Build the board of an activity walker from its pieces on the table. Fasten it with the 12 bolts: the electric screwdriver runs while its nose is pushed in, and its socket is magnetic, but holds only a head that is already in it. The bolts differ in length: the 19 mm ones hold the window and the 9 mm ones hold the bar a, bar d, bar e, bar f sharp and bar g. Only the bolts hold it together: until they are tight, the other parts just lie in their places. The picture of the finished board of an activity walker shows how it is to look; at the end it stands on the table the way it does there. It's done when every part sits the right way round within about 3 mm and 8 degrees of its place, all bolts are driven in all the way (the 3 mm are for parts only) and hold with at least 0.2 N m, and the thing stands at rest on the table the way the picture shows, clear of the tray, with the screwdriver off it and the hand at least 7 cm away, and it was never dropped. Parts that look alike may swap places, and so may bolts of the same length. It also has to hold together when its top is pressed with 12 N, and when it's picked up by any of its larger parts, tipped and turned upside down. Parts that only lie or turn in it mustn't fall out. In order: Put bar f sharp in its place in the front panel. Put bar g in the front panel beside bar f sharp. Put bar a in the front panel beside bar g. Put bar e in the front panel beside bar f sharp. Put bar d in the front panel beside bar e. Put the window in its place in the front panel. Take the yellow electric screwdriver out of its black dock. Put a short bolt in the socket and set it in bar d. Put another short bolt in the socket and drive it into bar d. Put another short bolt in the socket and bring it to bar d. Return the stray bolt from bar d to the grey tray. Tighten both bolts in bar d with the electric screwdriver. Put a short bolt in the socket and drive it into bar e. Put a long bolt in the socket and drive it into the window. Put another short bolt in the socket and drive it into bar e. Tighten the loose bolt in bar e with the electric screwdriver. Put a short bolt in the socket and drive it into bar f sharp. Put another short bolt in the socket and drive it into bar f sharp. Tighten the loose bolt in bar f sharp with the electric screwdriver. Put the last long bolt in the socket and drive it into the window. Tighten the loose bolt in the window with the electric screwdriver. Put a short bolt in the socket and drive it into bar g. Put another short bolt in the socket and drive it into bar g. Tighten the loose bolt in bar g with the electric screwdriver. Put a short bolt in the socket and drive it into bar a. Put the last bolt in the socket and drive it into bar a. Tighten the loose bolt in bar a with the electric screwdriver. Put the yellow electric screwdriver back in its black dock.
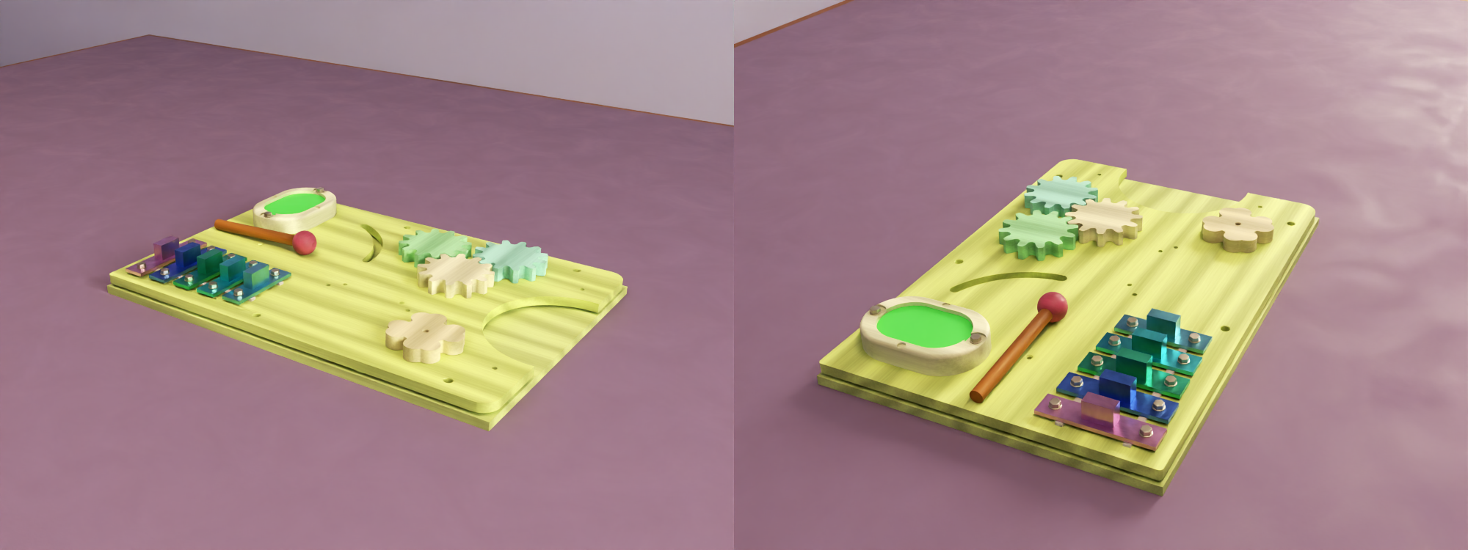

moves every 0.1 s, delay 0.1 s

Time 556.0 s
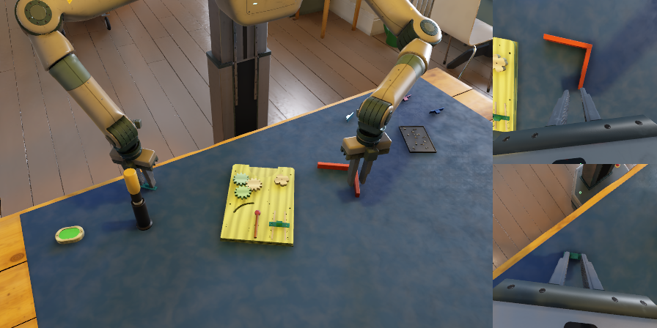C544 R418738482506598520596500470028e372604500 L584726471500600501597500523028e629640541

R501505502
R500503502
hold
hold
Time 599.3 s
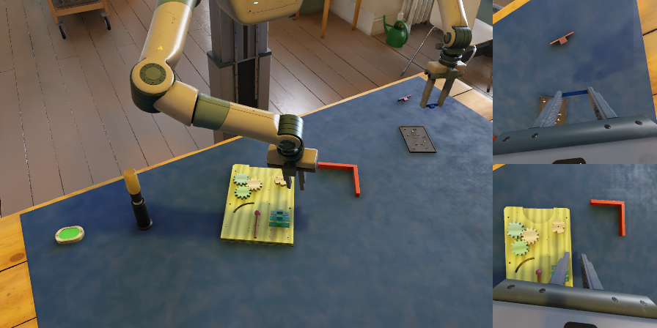C544 R538716461519594527595489469028e444629459 L674726570493599490597509521064e667614648

R546461533533517487500 L440489454487514506500
R545461533533516489500 L439488454487514506500
R542467534531514490500 L439488453487514505500
R540474534527511492500 L440489453486513505500e500520482
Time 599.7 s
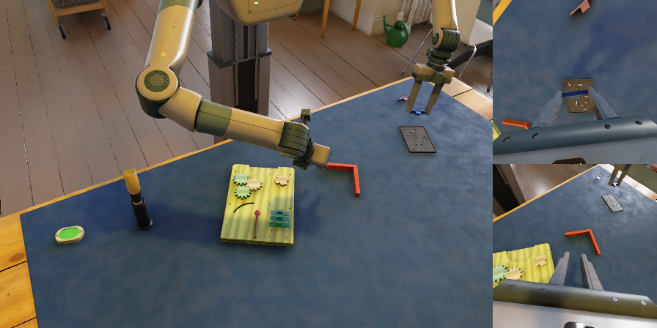C544 R553703471538576552585492448028e446634460 L655723555484596479598517504064e667618646

R531487530520508494500 L441490454486513505500
R522497524512505496500 L441489455486513504500
R512503515 L440489455486513504500
R505503509502501499500 L440487455485513503500
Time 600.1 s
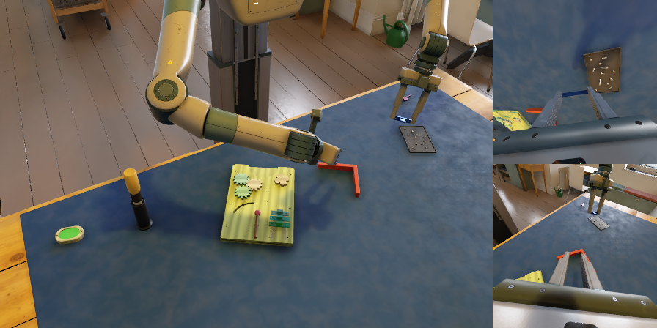C544 R563699480548561563580499440028e451641463 L636720540475591468597521486064e666624640

L441488455485512503500
L442488455485512502500
L442489454485512502500
L441489453484512502500
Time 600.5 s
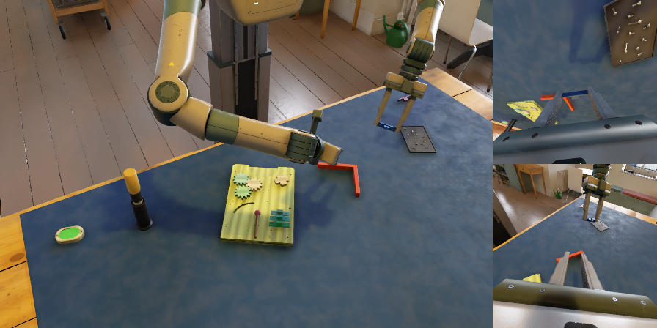C544 R564700481548560564580500440028e451643464 L617717526467584457593520469064e665634633

L440490453484511501500
L440490454484510501500
L440490456483510500500e482534466
L441489457483510500500
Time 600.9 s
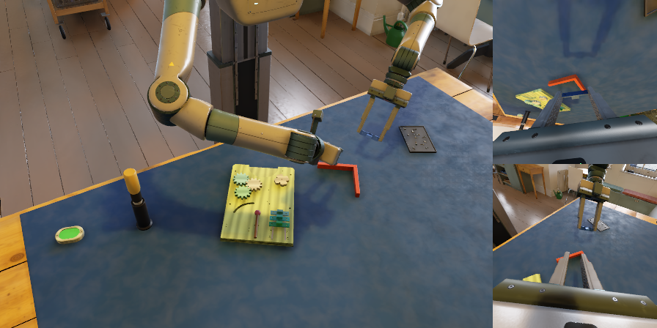C544 R564700481548560564580500440028e451643464 L598714510460576448588515455064e660645623

L443488458483510500500
L445487459484509500500
L450486461486507500500
L455485465488506500500
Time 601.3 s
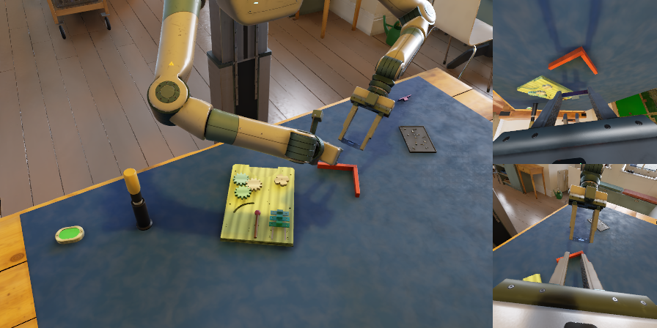C544 R564700481548560564580500440028e452642464 L580710497454565440582506444064e654656612

L464485472491504500500
L474486479
L485490487
L493494493
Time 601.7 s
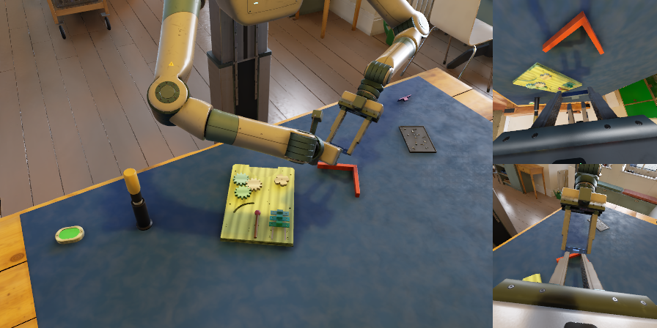C544 R564700481548560564580500440028e451642464 L569706487451560436580501440064e647663603

hold
hold
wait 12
R501500502
R502502504500500501500
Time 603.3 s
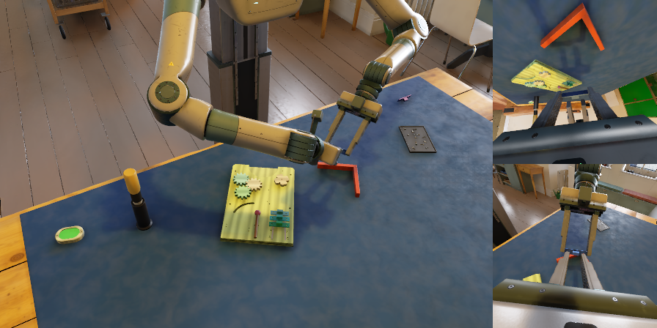C544 R564700481548560564580500440028e451642464 L568705486451559436580500440064e646663601

R503503505
R504504506
R504504506
R504504506
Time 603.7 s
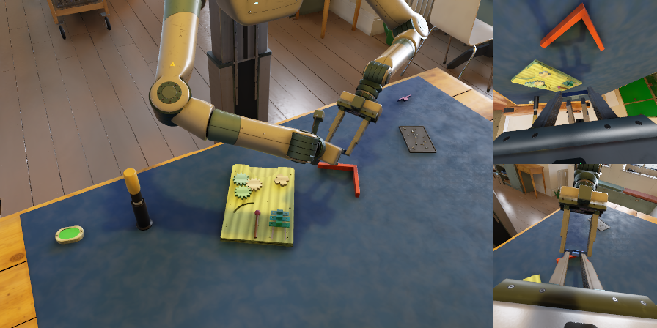C544 R565701482548560564580500440028e453643464 L568705486451559436580500440064e646663601

R503504505
R503504505
R503503506
R503503506499500500500
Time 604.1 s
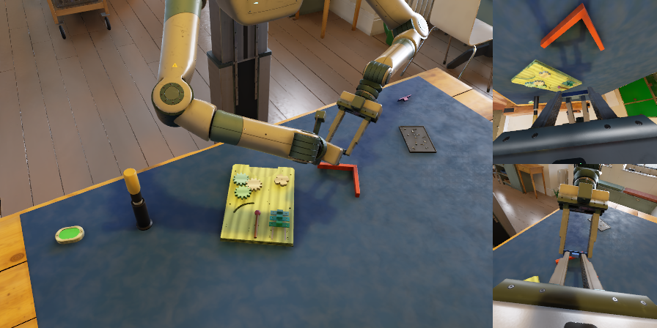C544 R566703484548560564580500440028e454644464 L568705486451559436580500440064e646663601

R503502505
R502501504
hold
hold
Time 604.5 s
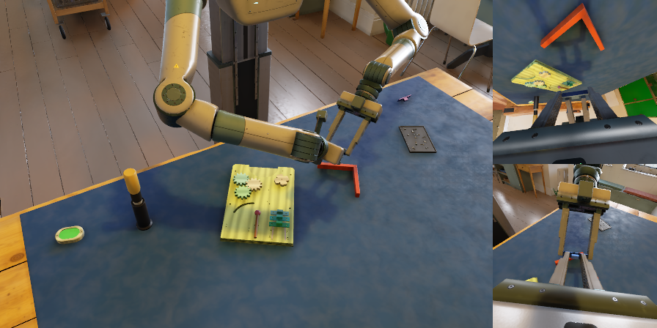C544 R568704485548561564580500440028e455645465 L568705486451559436580500440064e646663601

R500499501500500500472
hold
hold
hold
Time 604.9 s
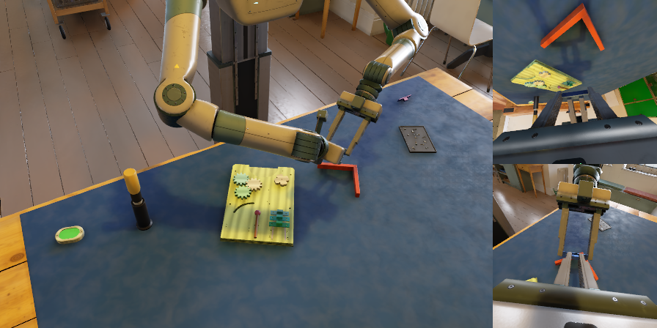C544 R568704485548561564580500440017e455645465 L568705486451559436580501440064e646664601

R499499501
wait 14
L499499501500500499515
hold
hold
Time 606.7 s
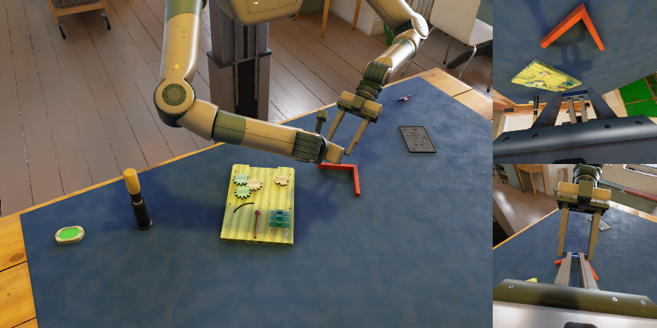C544 R568704485548561563580500440017e455645465 L568705486451559436580500440071e646663601

hold
L500498502
L503495505
L508491511
L516487523502499501500
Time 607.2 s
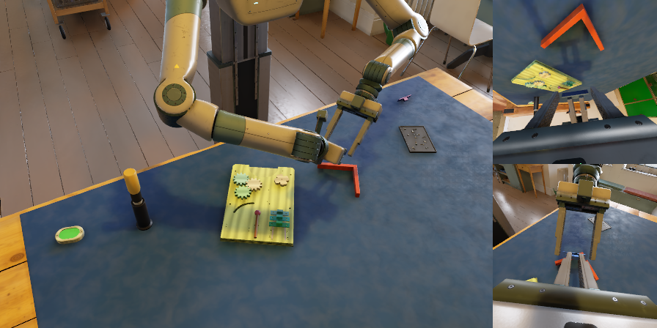C544 R568704485548561564580500440017e455645465 L568705486452560436580500440079e647663601

R499499500 L525486535504498501504
R497497497499499500500e502495497 L534492547509495501500
R492497491497499501500 L541500555513493501500
R482501480492497502500 L544509559517490502500
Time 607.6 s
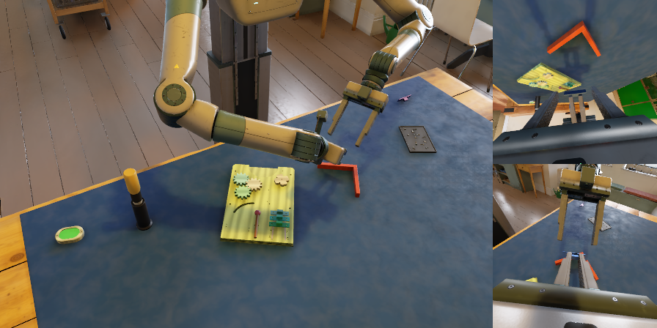C544 R568704485548561564580500440017e455644465 L575701495453562437581503442083e652657609

R472508470486495504500 L545514559518489502500
R462516460479491505500 L545516558519488501500
R456522453474489507500 L546516559519488501500
R452525449472487508500 L548516560518487500500
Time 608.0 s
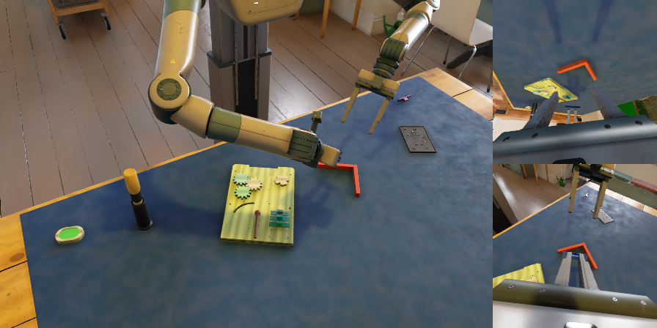C544 R560706477543570557583495444017e452639462 L590705514458572445587514453083e659646625

R451526448471486510500 L549515562518487500500
R451525447471485511500 L548514561518486499500
R451524447472485512500 L547513560517486499500
R451524446473484513500e497481493 L546514560517485498500
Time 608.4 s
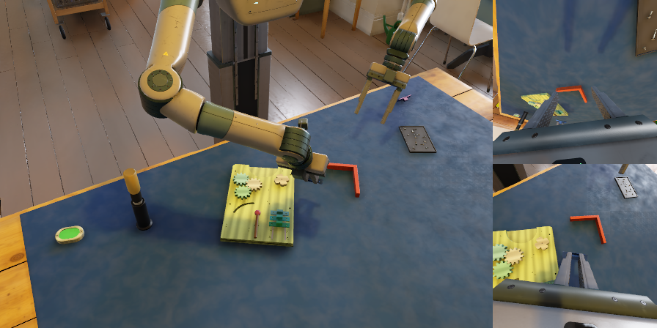C544 R545714461528588538591488460017e448632460 L606710533466582455593522470083e664633638

R452524447474484513500 L546515560517485498500
R455524450476484513500 L546516560517485497500
R460523455479486512500 L547516559516485497500
R470525467485490510500 L547515560516484496500
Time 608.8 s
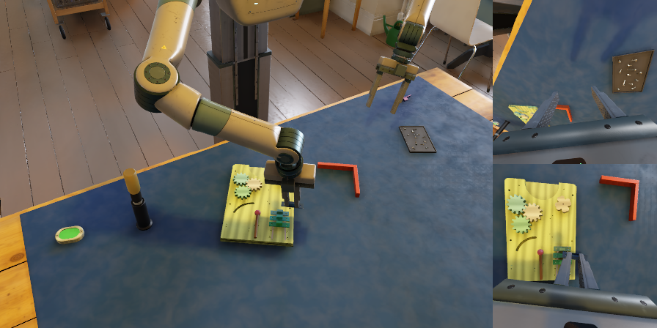C544 R530722444510599514598493480017e446627458 L621715552474590466597524491083e665620648

R480525478490494507500 L548513560515484495500
R490522489494497504500 L547513560515483495500
R496517495 L547514560514483494500
R499511499 L546514561514483494500
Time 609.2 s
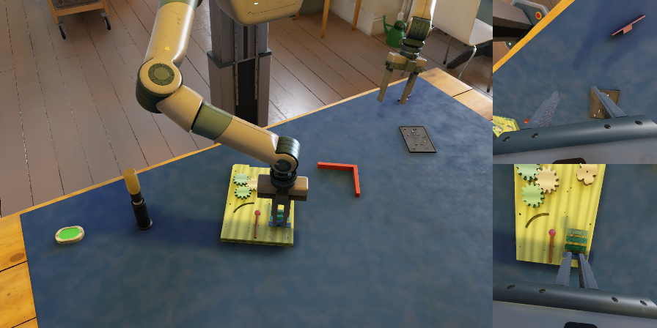C544 R523731435500600501599500489017e448628458 L637720571483596478597520512083e665609655

R499507500 L547514561514484493500
L546514559513484493500
L544516556512485493500
L536520547510487494500
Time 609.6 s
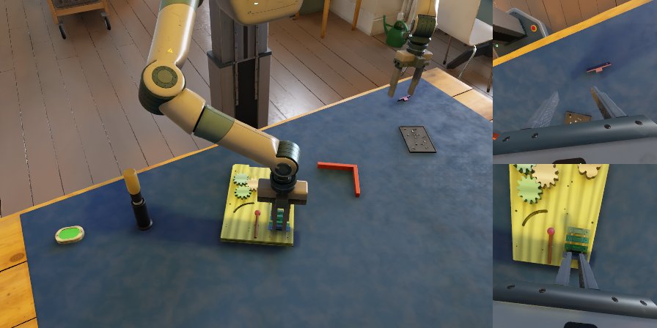C544 R523734434500600499599500490017e449630458 L652725590493599490594510532083e664600659

L528524536507490495500
L516524522505494497500
L508520511
L502512504501499499500
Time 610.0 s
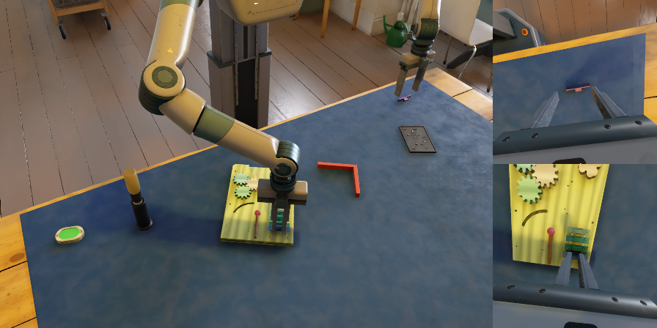C544 R523734434500600499599500490017e449630458 L663733603499600499590502544083e664601660

L500505501
hold
hold
hold
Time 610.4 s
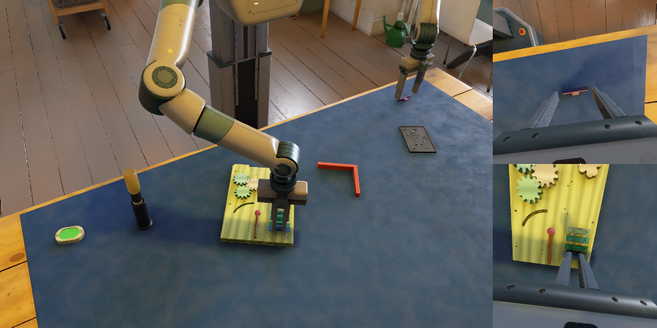C544 R523734434500600499599500490017e449630458 L664736604499600500589501545083e664603659

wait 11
R499500500
R499502500501499499500
R499503500
R499503500
R499502500500500500500
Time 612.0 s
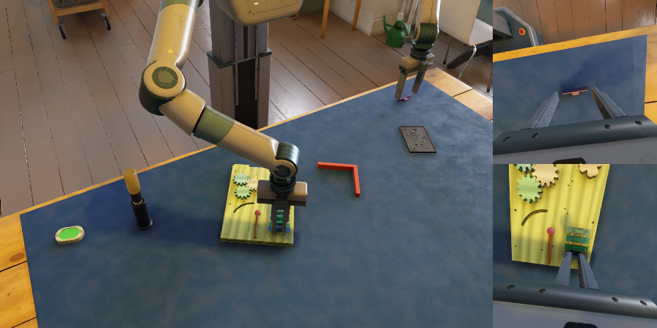C544 R523735434500600500600500490017e449630458 L664736604499600500589501545083e664603659

R499501500
R499501500
hold
R499501500
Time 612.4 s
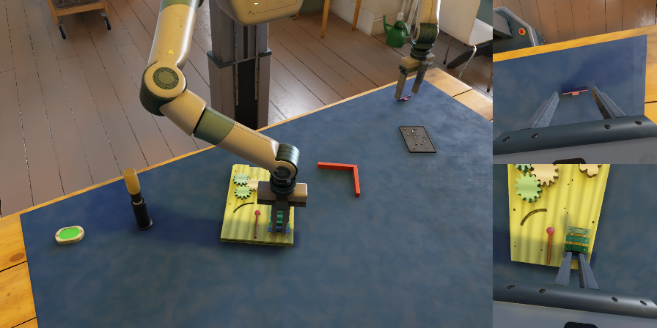C544 R523735434500600500600500490017e449631459 L664736604499600500589501545083e664603659

hold
R499501500
hold
R499501500
R499499500
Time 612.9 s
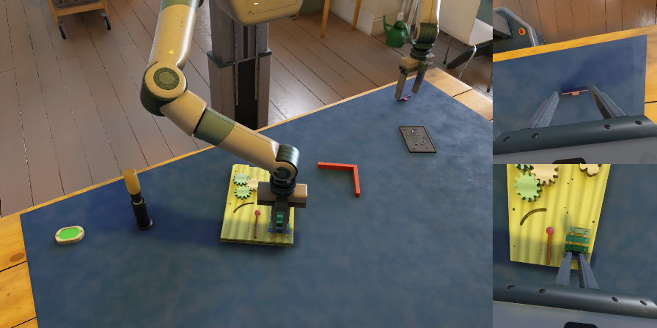C544 R523736434500600500600500490017e449631459 L664736604499600500589501545083e664603659

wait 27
L499501501
L498503501500499500500
L498505501
L498506501500499499500
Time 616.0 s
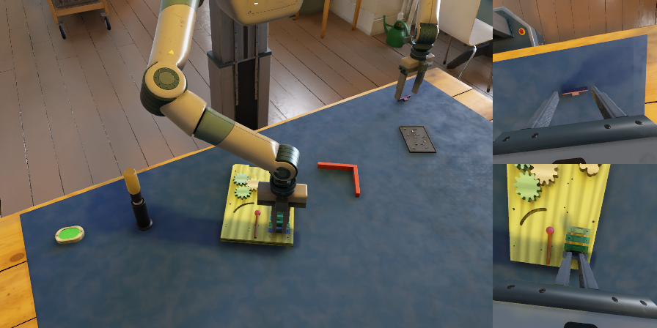C544 R523736434500600500600500490017e449631459 L664736604499600500589501545083e664604659

L499507501500499499500
L498507501
L498507501
L498506501
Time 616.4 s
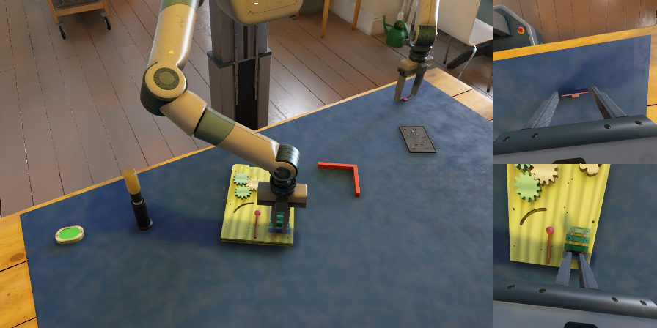C544 R523736434500600500600500490017e449631459 L664739604500600500589500547083e664606659

L499505500
L499503500
hold
L499500500
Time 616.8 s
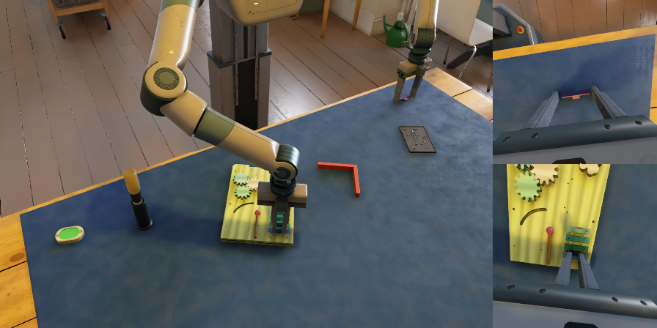C544 R523736434500600500600500490017e449631459 L663741604500600500588500547083e664607658

L499500500500500500460
L499499500500500500460
L499499500500500500460
L499499500500500500490
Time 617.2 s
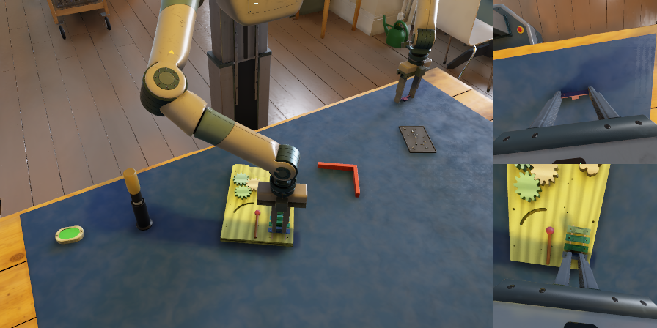C544 R523736434500600500600500490017e449631459 L663741604500600500588500547067e664608658

L499499500500500500490
L499499501500500500490
hold
hold
hold
hold
hold
hold
L499499500
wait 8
R499499501500500500515
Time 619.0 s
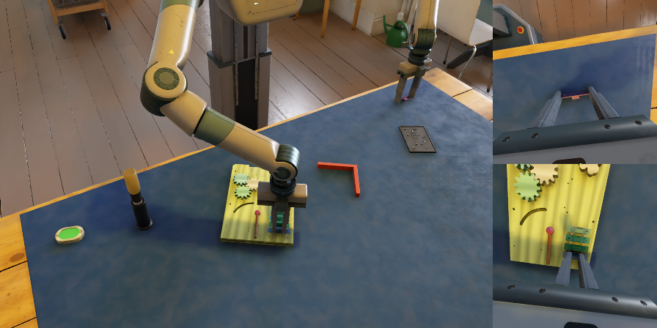C544 R523736434500600500600500490017e449631459 L663741604500600500588500547067e664608658

R499499501500500500511
hold
hold
R499498500 L499497501
R499493500 L499491501
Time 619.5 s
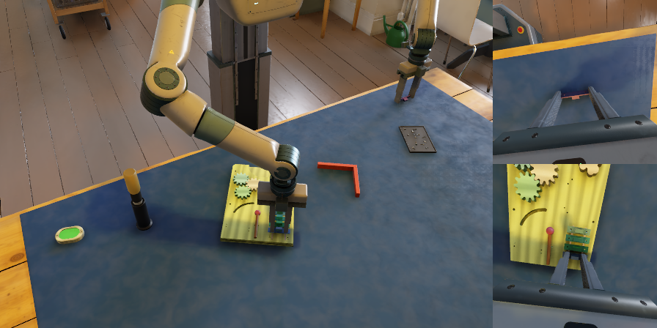C544 R523736434500600500600500490028e449631459 L663741604500600500588500547067e664608658

R500485502501501499500 L498482499499500500500
R503473507502502498500 L494469494498501500500
R510464515506504495500 L486462484497504502500
R520460527512509492500 L475464470495508504500
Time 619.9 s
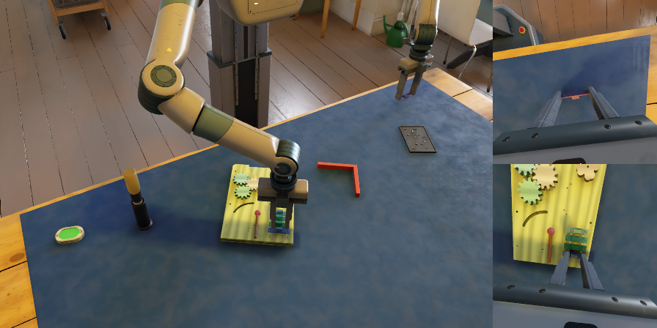C544 R523731435501600501599499489028e448629458 L663735603500600499589501546067e664604659

R531461537519513488500 L464472458492512506500
R539463545524515486500 L459480449490515506500
R543465549527516486500 L456486446488516506500
R545466551528516486500 L454490444488516506500
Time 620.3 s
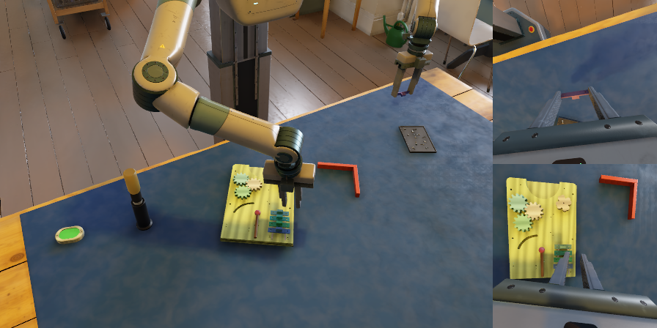C544 R533718446515597520596490475028e445627458 L652727590493599491594509534067e664601659

R545466551529516487500 L453491443487515506500
R545466551530516488500 L453491443487515506500
R543466550531515489500 L454490443487515505500
R542467548531514490500 L454489443486516504500
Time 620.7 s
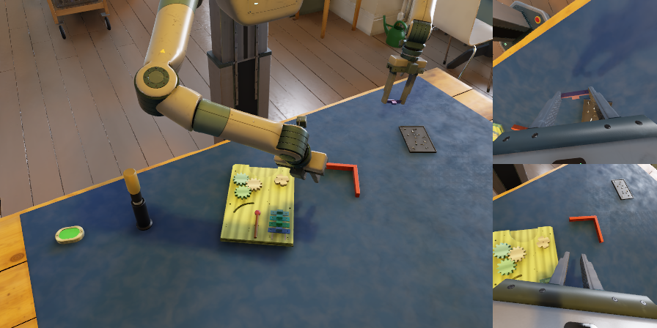C544 R548708462533583544588489454028e446631459 L638724572484597480597519515067e665610655

R538472545528512492500 L454490444486515503500
R533480540523509494500e512520508 L454490444485515503500
R526489534517506495500 L453489443485515503500
R519497526 L453490443485515503500
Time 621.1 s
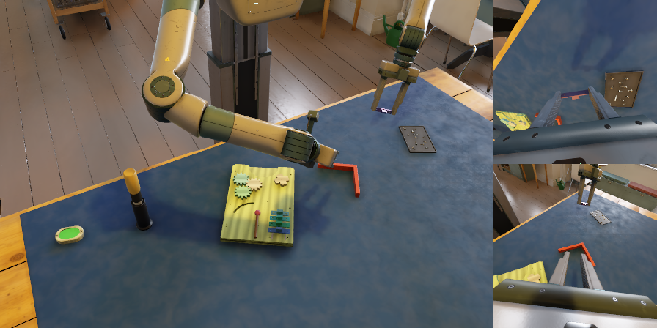C544 R560700476546564561581498442028e449638462 L623721554476592468597523495067e664622649

R512502517 L453491443485514502500e494540467
L453490444484514502500
L453489444484513501500
L453490444484513501500
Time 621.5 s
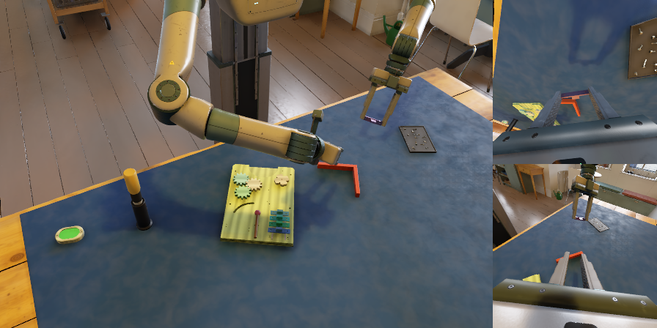C544 R565700481549559564580500440028e452642463 L608718535468585458594524475067e662635640

L453489443483513500500
L453489444483512500500
L454487444482512499500
L454488445483511499500
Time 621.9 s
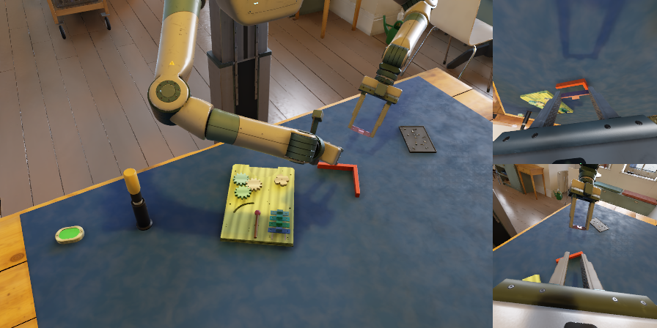C544 R565700482549559564580499440028e452642463 L594715517461576449589518458067e658648628

L454488446482511499500
L454488448483510499500
L457488451484509498500
L462486457487507498500
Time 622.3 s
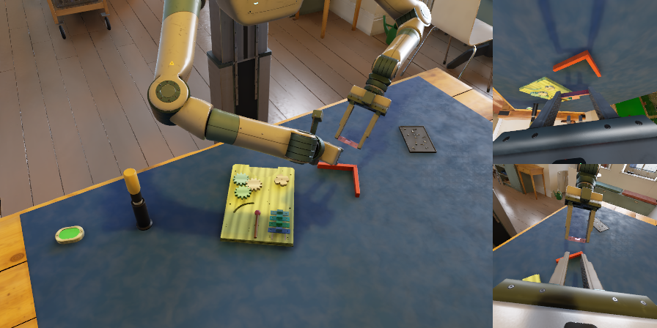C544 R565700481549559564580499440028e452642463 L579712499454566440583508445067e652658615

L469485465490506499500
L478485474
L486487484
L493491492
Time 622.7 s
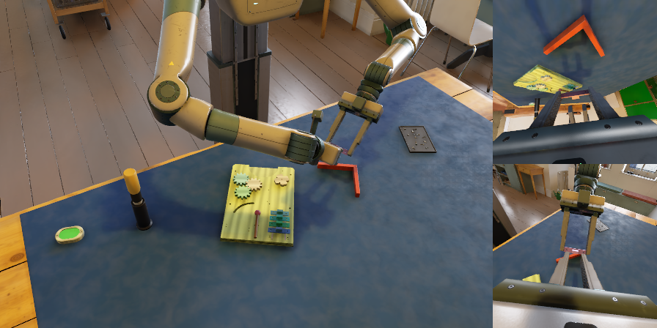C544 R564700481549559564580499440028e452642463 L569708488451560437580501440067e646664604

L497495497
hold
hold
hold
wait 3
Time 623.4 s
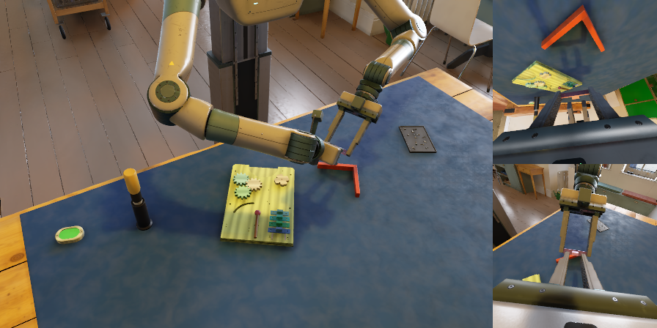C544 R564700481549559564580499440028e452642463 L568706486451560437580501439067e645665601

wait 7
R500500502
R501502503501500500500
R503504505502500501500
R503504505
R503504506502501501500
R503504506
